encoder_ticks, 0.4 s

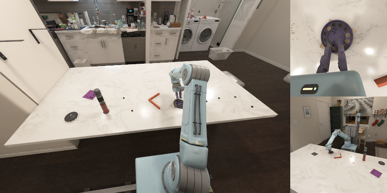R joints 19 51 10 76 -53 103 -48, 560 -164 816, -54 -13 -83, -24 97 1, 20. Torso joints 405. Base. Camera 21 175 1395, 71 -8 -70, -12 -99 0
2261,2631,2164,2918,1449,3217,1498,20,405,0,0,2048

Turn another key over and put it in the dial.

2270,2661,2106,2877,1331,3252,1316,20,405,0,0,2048
